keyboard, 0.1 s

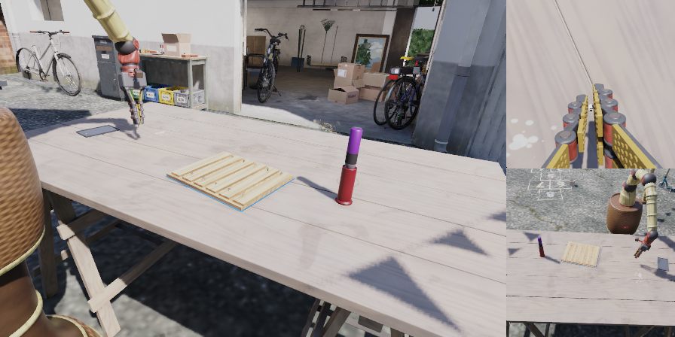R -438 342 1193, 12 97 -21, -75 -5 -66, 6. Base. Camera 437, 2 41 91, 100 -4 0

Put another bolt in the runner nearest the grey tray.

> d20 s8 k1 e1 l1 x4
